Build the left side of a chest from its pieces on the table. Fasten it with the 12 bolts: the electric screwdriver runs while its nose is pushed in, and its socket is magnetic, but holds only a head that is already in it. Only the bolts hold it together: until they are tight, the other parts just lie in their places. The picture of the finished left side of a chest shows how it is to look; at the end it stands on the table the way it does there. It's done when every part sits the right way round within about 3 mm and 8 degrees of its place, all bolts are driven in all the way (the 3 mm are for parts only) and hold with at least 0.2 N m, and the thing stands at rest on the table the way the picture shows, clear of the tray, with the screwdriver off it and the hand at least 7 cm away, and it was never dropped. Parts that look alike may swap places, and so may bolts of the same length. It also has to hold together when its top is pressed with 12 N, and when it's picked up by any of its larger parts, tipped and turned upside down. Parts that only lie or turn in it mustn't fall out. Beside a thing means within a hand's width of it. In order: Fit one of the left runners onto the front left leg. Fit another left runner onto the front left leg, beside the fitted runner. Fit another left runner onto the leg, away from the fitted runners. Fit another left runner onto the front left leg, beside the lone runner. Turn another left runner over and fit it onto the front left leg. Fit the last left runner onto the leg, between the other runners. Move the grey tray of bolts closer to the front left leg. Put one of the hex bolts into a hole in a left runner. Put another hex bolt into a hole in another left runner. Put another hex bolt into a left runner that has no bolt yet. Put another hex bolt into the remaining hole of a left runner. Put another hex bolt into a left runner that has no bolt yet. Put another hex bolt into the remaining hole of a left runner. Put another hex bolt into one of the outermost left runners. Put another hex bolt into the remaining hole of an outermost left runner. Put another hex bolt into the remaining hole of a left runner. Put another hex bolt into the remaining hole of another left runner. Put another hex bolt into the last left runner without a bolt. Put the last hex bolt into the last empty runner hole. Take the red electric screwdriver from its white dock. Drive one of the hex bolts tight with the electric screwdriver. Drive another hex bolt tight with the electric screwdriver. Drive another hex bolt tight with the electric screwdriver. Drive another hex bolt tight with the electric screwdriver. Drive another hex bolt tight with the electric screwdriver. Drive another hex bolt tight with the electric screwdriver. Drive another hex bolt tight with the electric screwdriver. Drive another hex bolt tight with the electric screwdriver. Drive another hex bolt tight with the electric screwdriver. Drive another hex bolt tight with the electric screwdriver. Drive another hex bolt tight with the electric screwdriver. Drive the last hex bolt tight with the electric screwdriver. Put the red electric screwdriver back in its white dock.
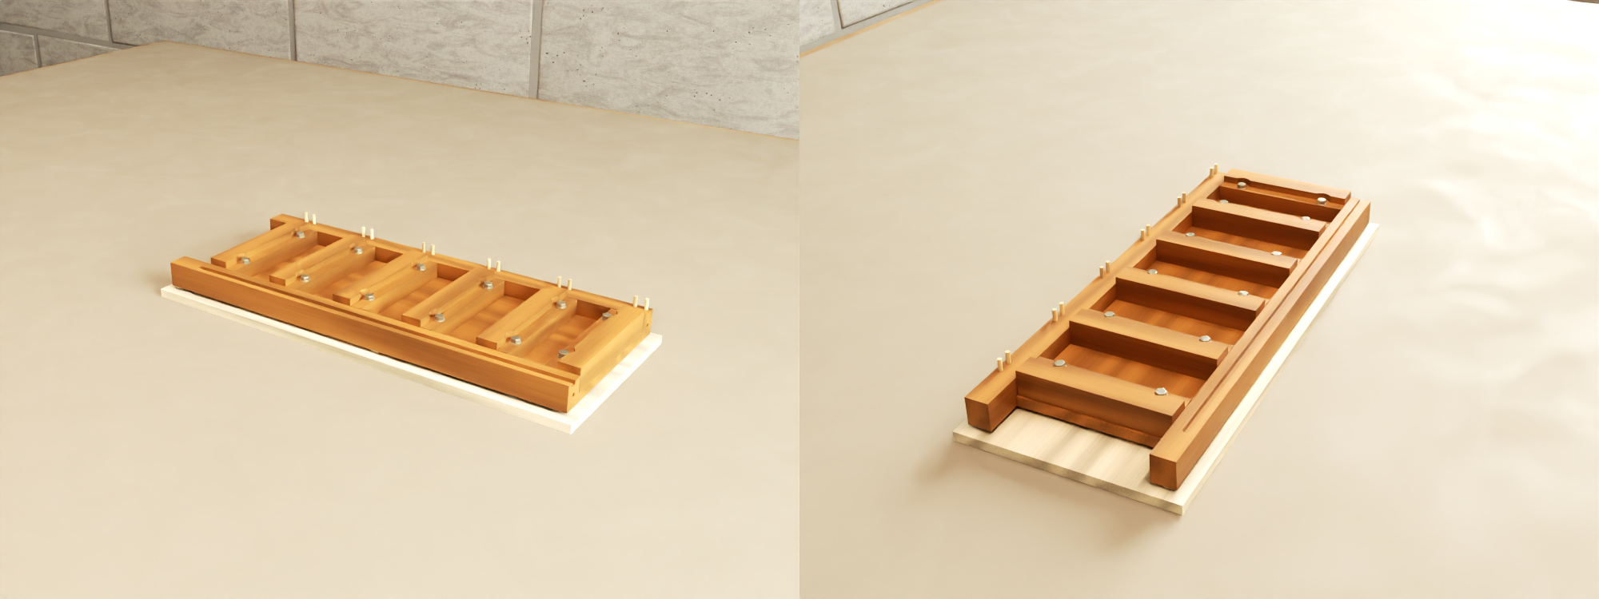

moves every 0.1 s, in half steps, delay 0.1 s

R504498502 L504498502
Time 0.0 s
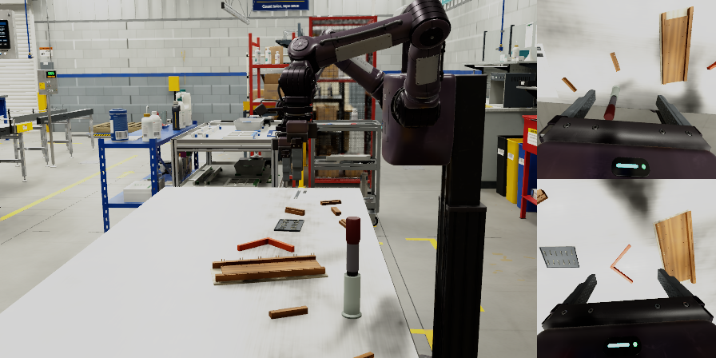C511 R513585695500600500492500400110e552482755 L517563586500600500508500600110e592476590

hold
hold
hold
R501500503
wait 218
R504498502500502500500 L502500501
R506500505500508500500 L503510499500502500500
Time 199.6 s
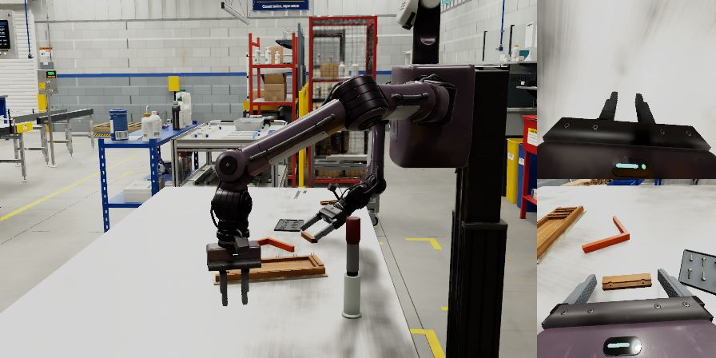C511 R532640725419550471466501594110e600540779 L481624539500600500402500482031e547518539

R502478501492510485500
R502484501486514478500
R500490500483520472460
R500494500480528464460
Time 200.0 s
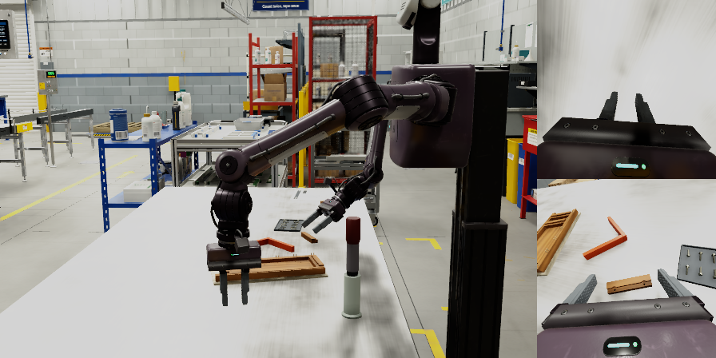C511 R532636725422557473474510596110e605533780 L481624539500600500402500482031e547518539

R502498501477532456460
R502500501477536456500
R502502501479538456460
R504500500482540455466
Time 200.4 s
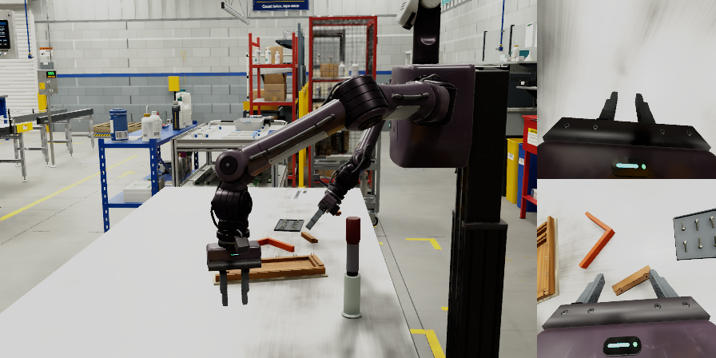C511 R532635725439577480509532594073e609528781 L481624539500600500402500482031e547518539

R504500500486542455500
R504500500490546457500
R504498502491548460500
R505498503494548462500
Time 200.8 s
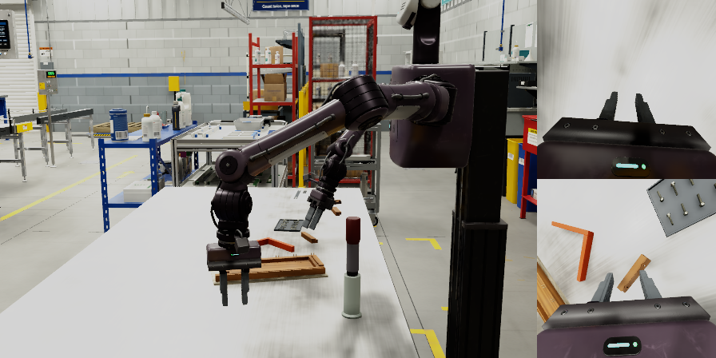C511 R532635725461591487550533580047e604528781 L481624539500600500402500482031e547518539

R505500503497550461500
R504500502501550462500
R504498500503546466500
R505498498503540470500
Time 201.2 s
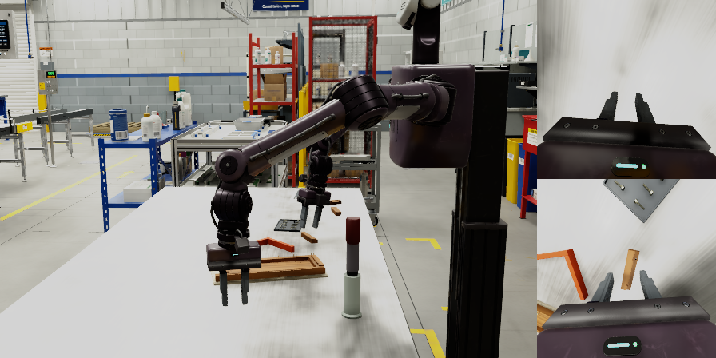C511 R532635726484599496583515554047e591532779 L481624539500600500402500482031e547518539

R505500498502532477500e446508478
R504500500503522484500
R503500499503514490500
R503500499
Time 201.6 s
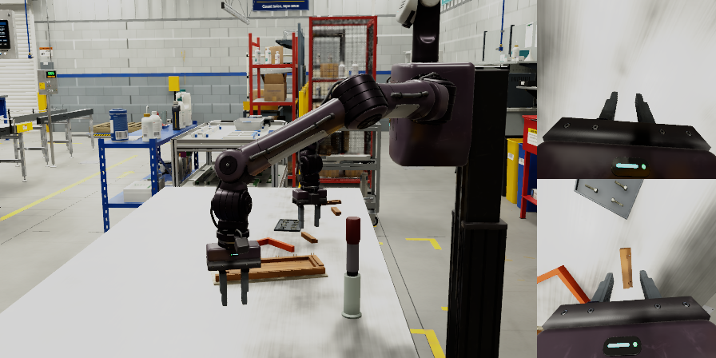C511 R533635726499600500594501535047e580534775 L481624539500600500402500482031e547517539

hold
hold
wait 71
R502500501
R503506499
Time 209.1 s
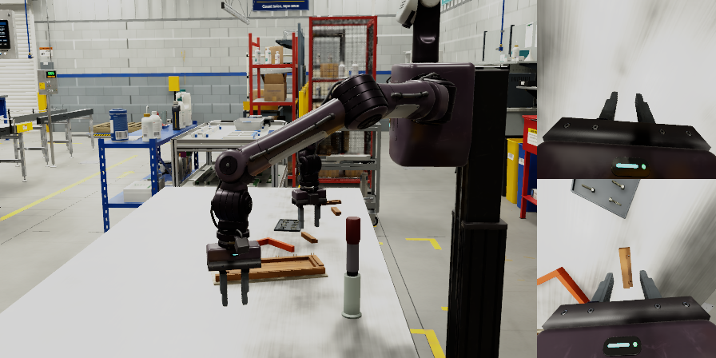C511 R533635726500600500594500534047e579534774 L481624539500600500402500482031e547518539

R503514499
R502524501
R502532501
R503532499
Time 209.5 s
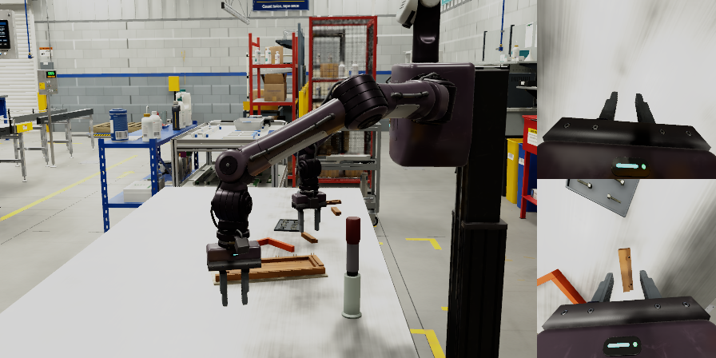C511 R533639725500600500594500534047e578536774 L481624539500600500402500482031e547518539

R502528501
R500518500
R501510498
R503504499
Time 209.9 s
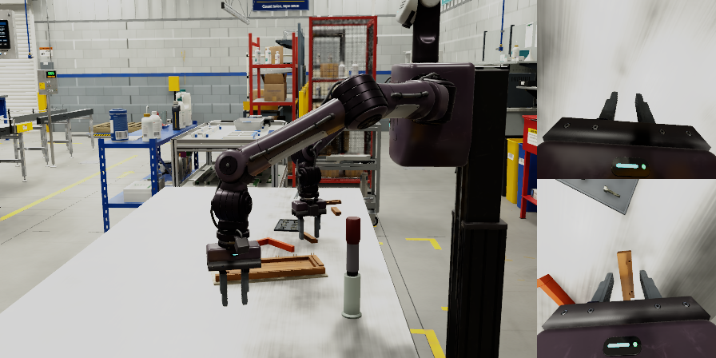C511 R533645725500600500594500534047e577538773 L481624539500600500402500482031e547518539

hold
hold
R502500501499500502460
R502500501499500502460
R502498501500500500460
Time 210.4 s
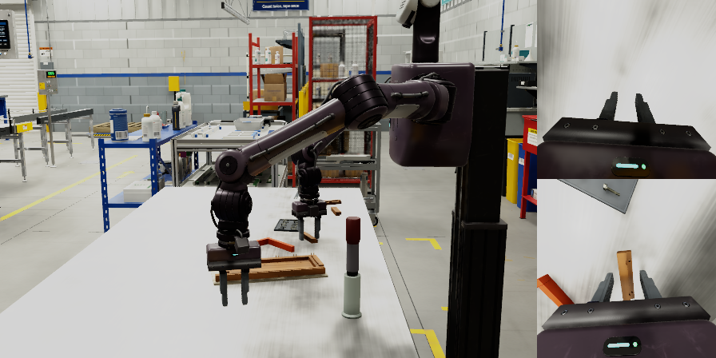C511 R533645725500600500594500534047e577539773 L481624539500600500402500482031e547518539

hold
hold
R502500501500500500466
hold
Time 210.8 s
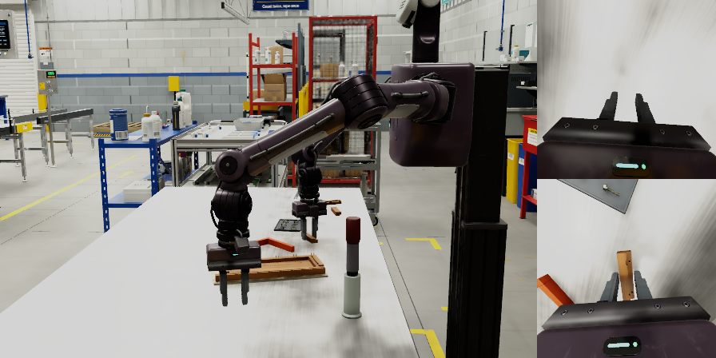C511 R533645725500600500594500534022e577539773 L481624539500600500402500482031e547518539

R502500501
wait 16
R502498501
R502494501
R500488500
R501480498
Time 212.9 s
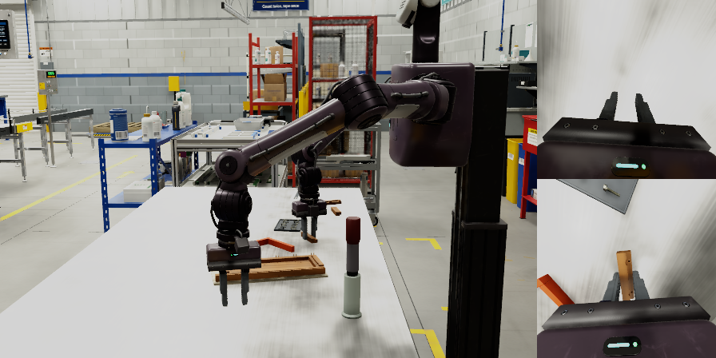C511 R533645725500600500594500534021e577539773 L481624539500600500402500482031e547518540

R502474496
R501470485
R497468470498502499500
R495470451
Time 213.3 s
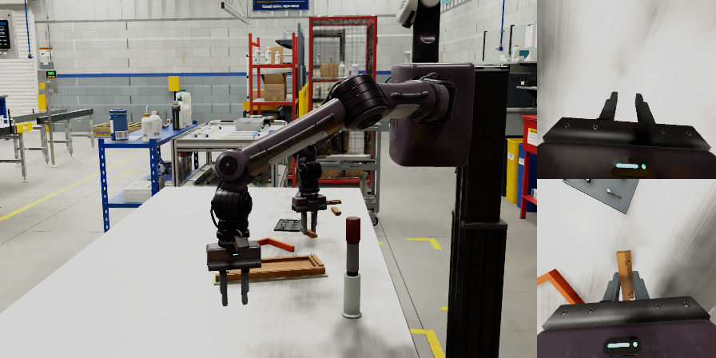C511 R533640724500600500594500534021e578537773 L481624539500600500402500482031e547518539

R493472432498504499500e452504475
R492476416498506499500
R492480407496506498500
R492484403496506500500e435512446
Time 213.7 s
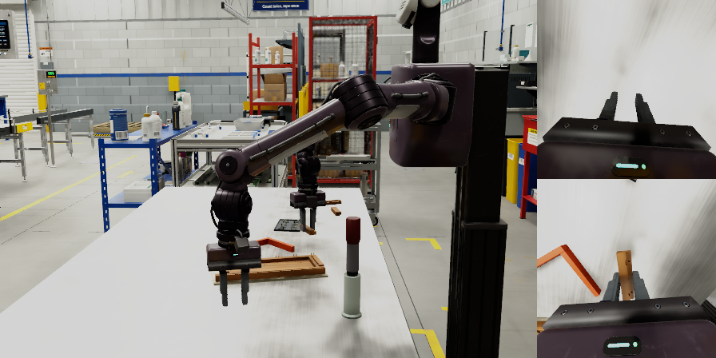C511 R531633709500600498595500531021e568538768 L481625539500600500402500482031e547518539

R490488402496506500500e428498438
R490490397496506500500e424488427
R493490396496506498500e429490421
R494492399496506498500
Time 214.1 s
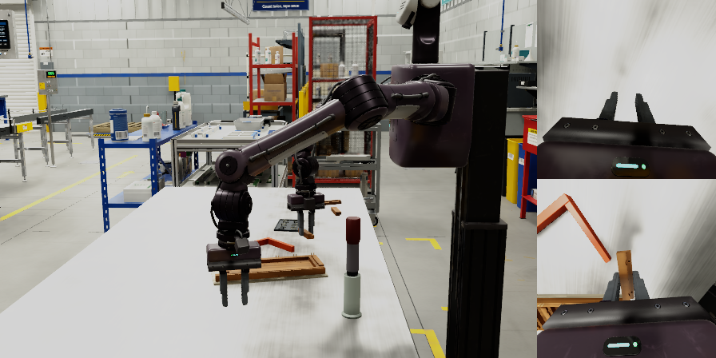C511 R528631686501600495597500526021e553538755 L481625539500600500402500482031e547518539

R491496400496506500500e446492416
R490498402497506501500
R487500407497506501500
R490508420496504500500
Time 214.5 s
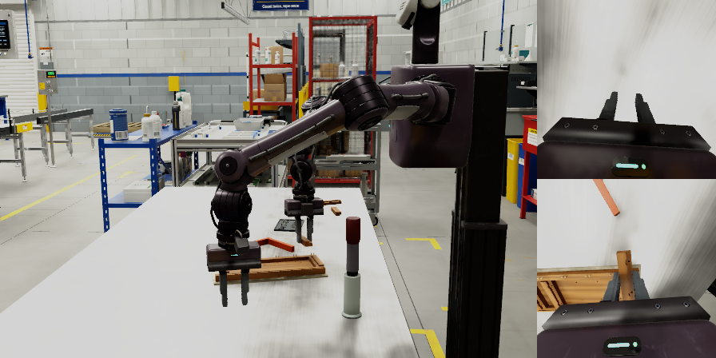C511 R525630664501600494598500522021e540537736 L481625539500600500402500482031e547518539

R490512435496504500500
R494514453
R499514470
R500512487
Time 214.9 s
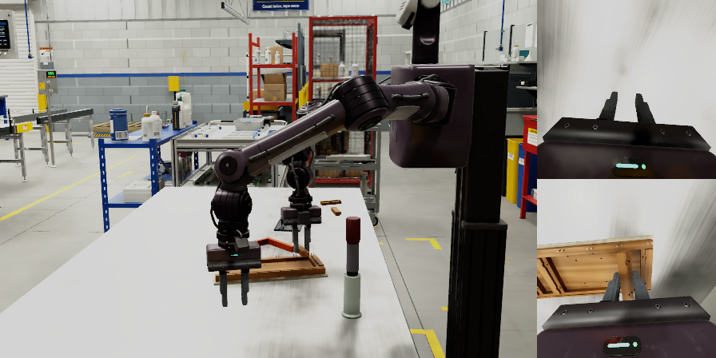C511 R523632648502600492598500519021e537541723 L481625539500600500402500482031e547518539

R501508498
R502504501
R502500501500502500500
hold
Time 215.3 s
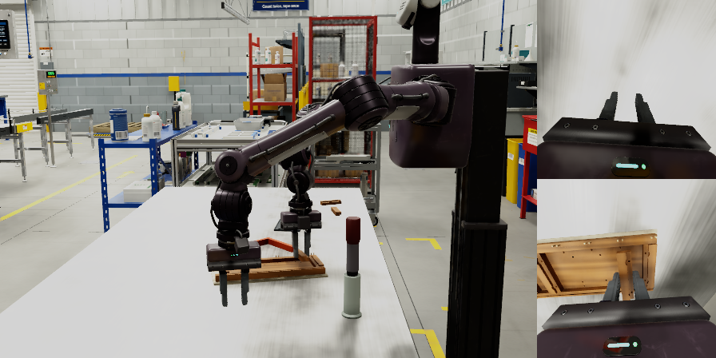C511 R522635646501600491598500519021e537542721 L481625539500600500402500482031e547518539

hold
hold
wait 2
R501502503e499494497
R500506504
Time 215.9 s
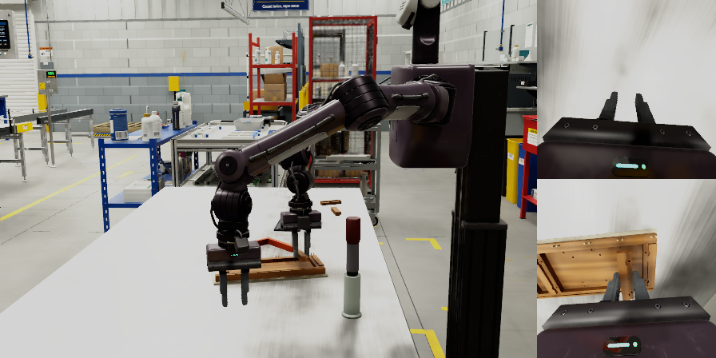C511 R522635646501600492598500518021e537542721 L481625539500600500402500482031e547518539

R500508504
R503510504
R501508503
R502506501
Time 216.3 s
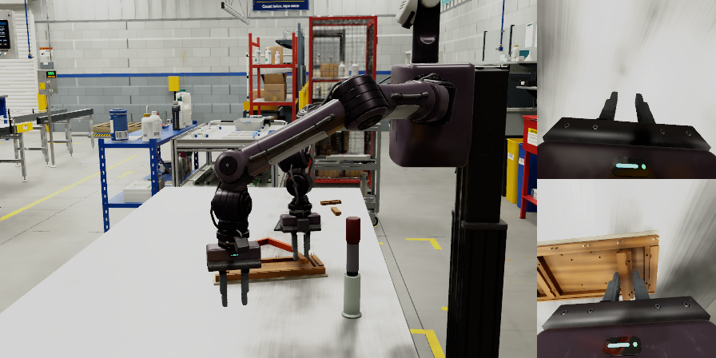C511 R522637647501600492598500518021e537542720 L481625539500600500402500482031e547518539

R503504504
R502502505
R500502504
R500502504504500502500
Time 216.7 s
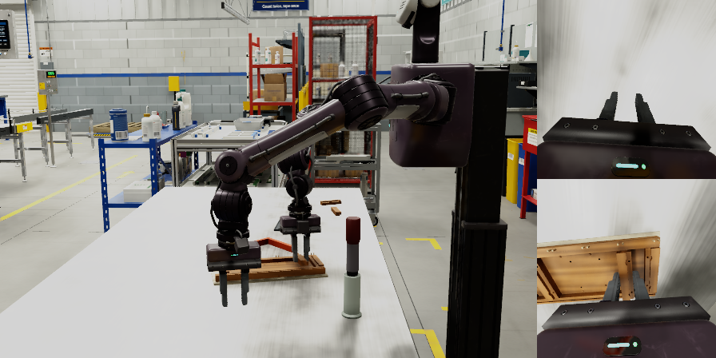C511 R522638647501600492598500518021e537543720 L481625539500600500402500482031e547518539

R502500505508500502500
R501502503510500503500
R501504503508500502500
R501504503505500503500
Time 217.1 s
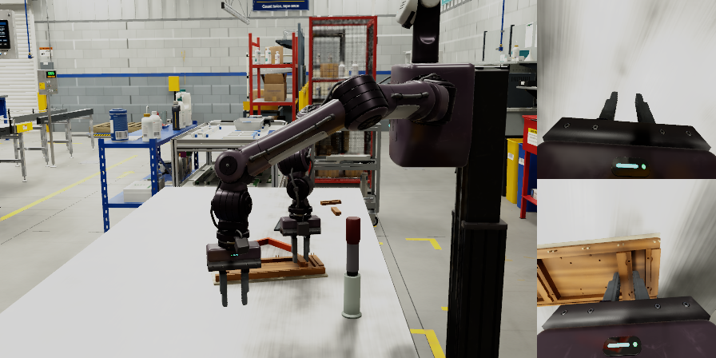C511 R522639647500600497598500518021e537543717 L481625539500600500402500482031e547518539

R504506502504500502500
R504506502
R502506501
R503508499
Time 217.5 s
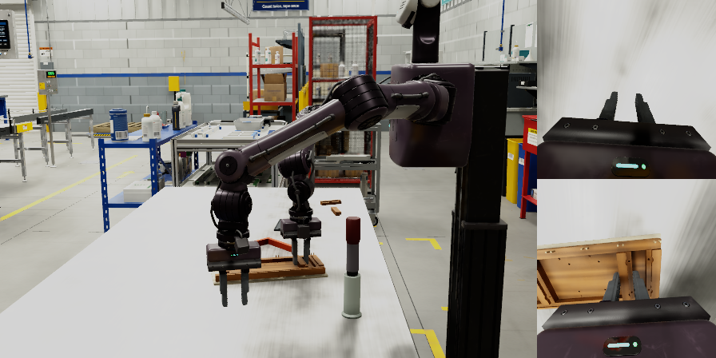C511 R522640647500600499598501518021e536543715 L481625539500600500402500482031e547518539

R503506499
R502502501
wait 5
R502502501500500500515
R502502501500500500510
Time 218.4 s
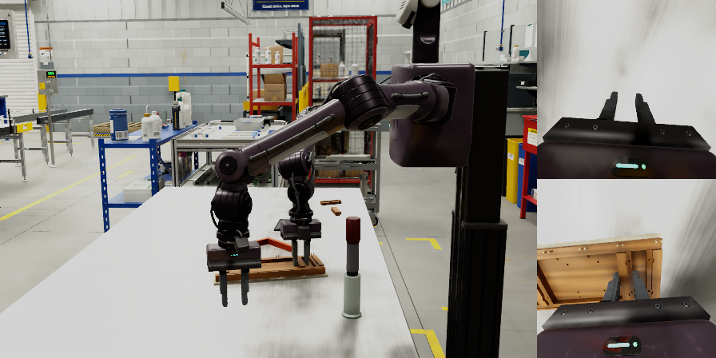C511 R522641647500600500598500518021e537544714 L481625539500600500402500482031e547518539

hold
hold
hold
hold
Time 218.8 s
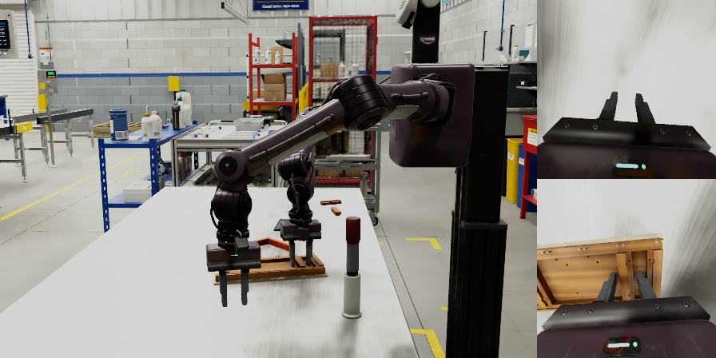C511 R522642647500600500598500518031e537544714 L481625539500600500402500482031e547518539

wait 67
R502496501
R502492501
R504484502
R503478504
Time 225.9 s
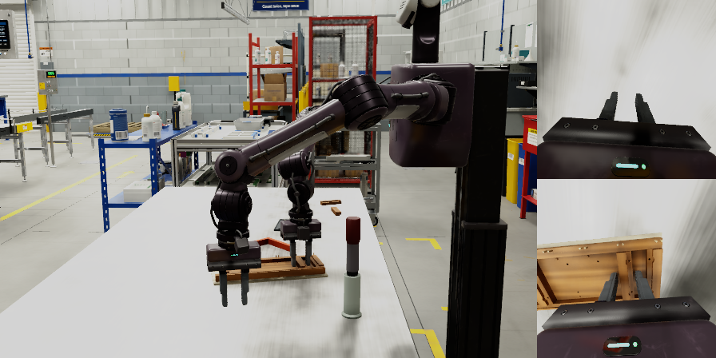C511 R522641647500600500598500518031e536544714 L481625539500600500402500482031e547518539

R505474513499504502500
R507472526500506504500e497476525
R511474541499510506500e496464536
R515478556497516505500
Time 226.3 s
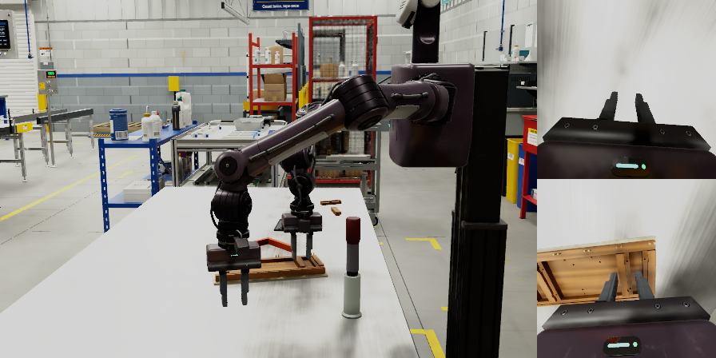C511 R522636650498600499599502516031e536540718 L481625539500600500402500482031e547518539

R520484574496520507500
R523488589497524512500e528488589
R524492596497526512500
R522494597497526512540
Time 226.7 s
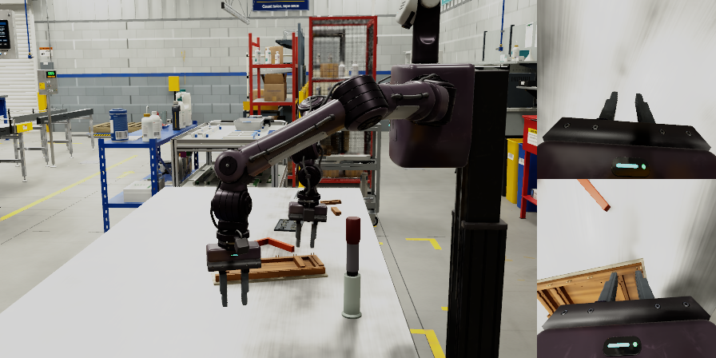C511 R526632665491600498600509500031e540536735 L481625539500600500402500482031e547518539

R523498598495526511540
R526498597495526511540
R526496597494526513540e584484592
R527494595492526512540
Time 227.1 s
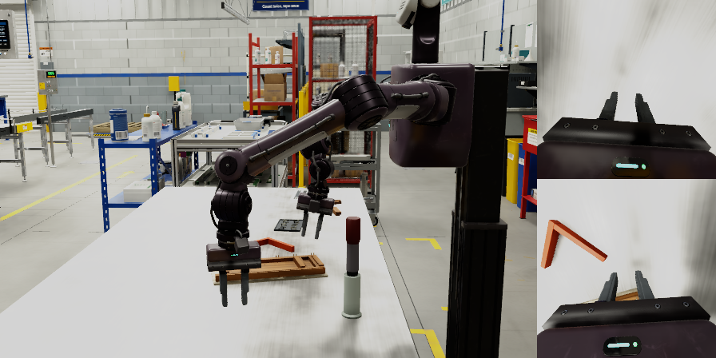C511 R531631687482598497596517480035e554534757 L481625539500600500402500482031e547518539

R527494595492526512540
R528498598492526512540
R527500600492526512532
R524500601489524513500
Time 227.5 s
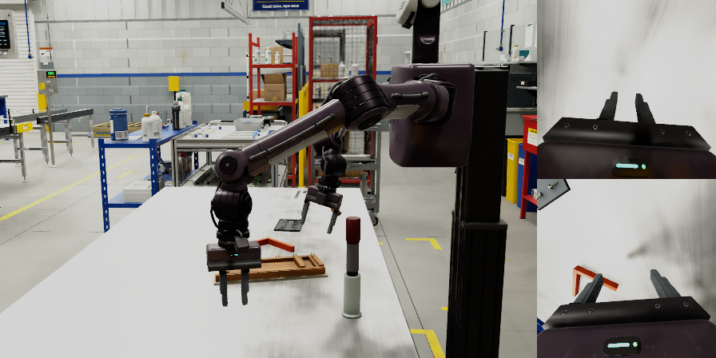C511 R537630708472596496588524460093e581530776 L481624539500600500402500482031e547518539

R525500599489524513500
R526496597489526513500
R524498596488526512500
R523500598488524512500e601474485
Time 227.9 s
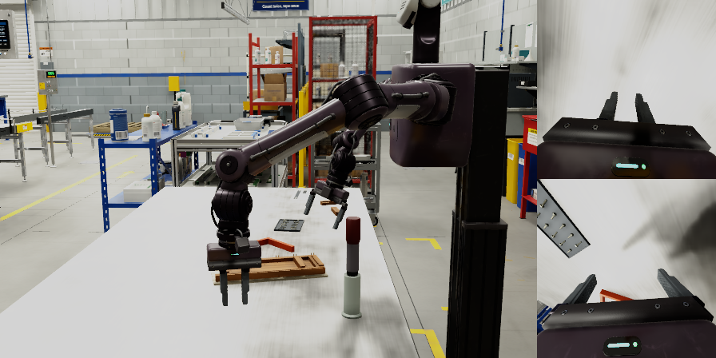C511 R542630727464593495578528444110e613523781 L481624539500600500402500482031e547518540

R523502598488524512500
R523500598486524511500e572482480
R523498598486524511500
R522500595486524511500
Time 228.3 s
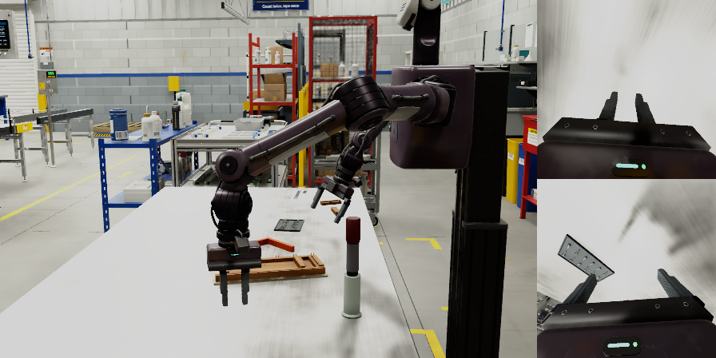C511 R548630752454589494561527426110e634518777 L481624539500600500402500482031e547518540

R525502595486522511500
R525500595486522511500e529500485
R528502594484522510500
R528502594483522512500
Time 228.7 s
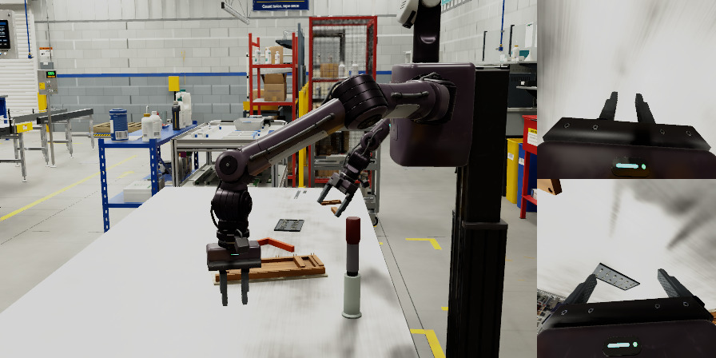C511 R553630771446584493547523415110e642516773 L481624539500600500402500482031e547518540

R529502596483522512500
R526502597481522511500
R525502595482520509500e496526503
R525502590484518510500
